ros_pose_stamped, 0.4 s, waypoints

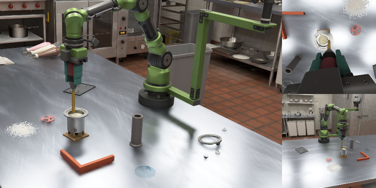R 478 95 215, 1 0 -100, 25 -97 0, 36. Camera 1037 1230 657, -57 -74 -36, -81 59 6
pose: {position: {x: 0.4775, y: 0.0955, z: 0.2152}, orientation: {x: 0.992, y: 0.124, z: 0.006, w: 0.001}}
gripper: {position: 0.0356}

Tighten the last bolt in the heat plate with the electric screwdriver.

pose: {position: {x: 0.4778, y: 0.0946, z: 0.2099}, orientation: {x: 0.992, y: 0.124, z: 0.004, w: 0.002}}
gripper: {position: 0.0254}
